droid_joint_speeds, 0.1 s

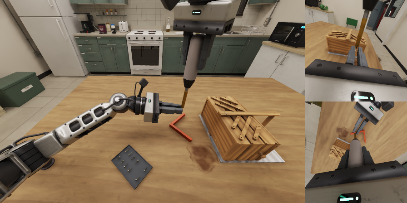R joints 130 25 -98 88 -61 102 -72, 423 -101 384, 9 -8 -99, 71 70 1, 36. L joints 47 28 -56 102 -67 39 -56, 421 -85 216, 0 -99 -11, -100 0 0, 9. Torso joints 360. Base. Camera 126 2 485, 78 2 -62, 2 -100 0

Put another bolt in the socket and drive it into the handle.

[-0.02, 0.16, -0.02, 0.03, -0.07, 0.03, -0.13, 0.77, 0.10, 0.33, -0.13, 0.22, -0.12, 0.04, 0.40, 0.92, 0.000, 0.000, 0.000, 0.00]
